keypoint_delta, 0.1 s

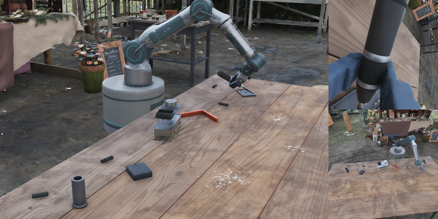R 393 621 2170, -26 58 77, 42 -65 64, 30. Base. Camera 703, 0 34 94, 100 -1 0

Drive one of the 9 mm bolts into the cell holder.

R501500499511480518486520480 B500500500
